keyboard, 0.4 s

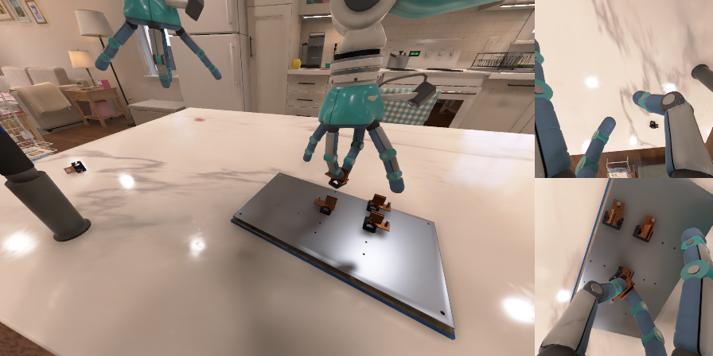R 126 154 254, 10 99 -11, -81 1 -59, 2, tips 0 -6 124, 79 0 120, 0 9 123, -79 0 120. L -194 32 392, -13 99 5, 33 9 -94, 32, tips 0 22 124, 96 0 108, 0 -23 123, -96 0 109. Base. Camera 252, 0 56 83, 100 0 0

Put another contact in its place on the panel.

R> a37 f21 s42 k1 q19 x2 L> a70 f32 w22 i6 q41 l3
